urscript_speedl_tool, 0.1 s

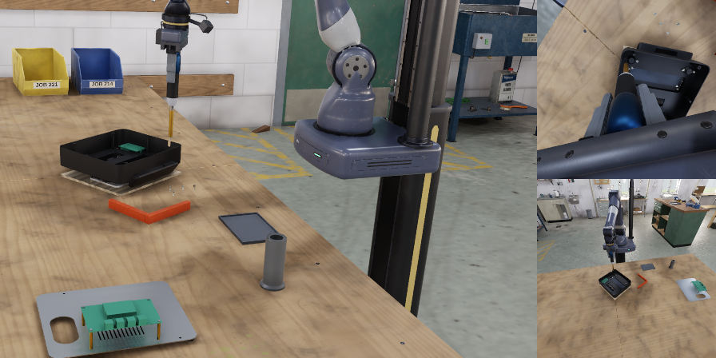R -210 408 1870, -3 100 0, -9 0 -100, 35. Base. Camera 664, 3 33 94, 100 -8 0

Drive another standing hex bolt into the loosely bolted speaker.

speedl(in_tool([-0.003, 0.002, 0.007, 0.00, 0.00, 0.00]), a=5)
rq_move(255)
set_base([0.000, 0.000, 0.00])
